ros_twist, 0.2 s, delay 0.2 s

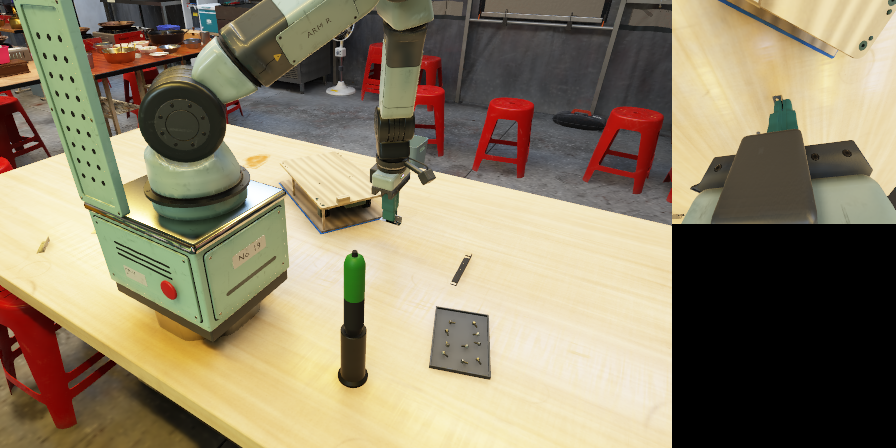R 392 -185 66, 10 3 -99, 99 1 10, 0. Camera -430 -567 579, 72 46 -51, 54 -84 -1

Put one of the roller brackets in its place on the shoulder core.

twist: {linear: {x: 0.013, y: 0.012, z: 0.035}, angular: {x: -0.02, y: -0.17, z: 0.66}}
gripper: {position: 0.000}
